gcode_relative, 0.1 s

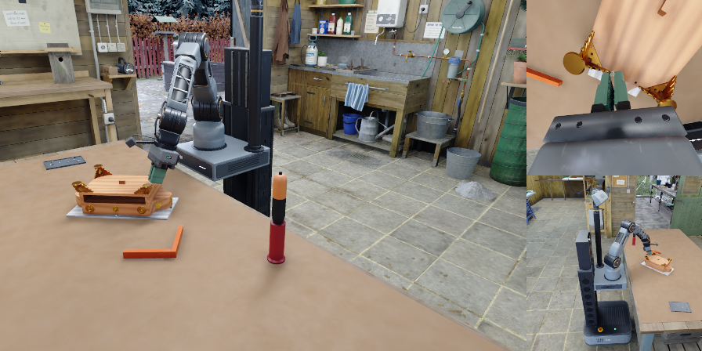R 470 294 111, 36 -6 -93, -15 -99 1, 6. Base. Camera 928 1241 549, -64 -66 -39, -72 69 3

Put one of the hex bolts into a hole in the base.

G91 G1 X-1.2 Y-0.1 Z-1.6 A0.0 B0.0 C0.0 S0.3
